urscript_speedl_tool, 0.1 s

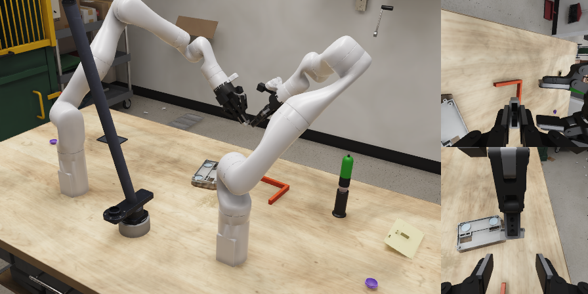R 160 687 1605, -54 77 34, 54 1 84, 55. L 101 694 1639, 57 74 -35, 63 -67 -38, 12. Camera 917, 1 45 89, 100 -2 0

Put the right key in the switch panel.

speedl(in_tool([-0.083, -0.057, -0.127, 0.00, -0.14, 0.55]), a=5) # right
rq_move(92) # right
speedl(in_tool([-0.070, -0.124, 0.020, 0.58, 0.08, -0.13]), a=5) # left
rq_move(235) # left
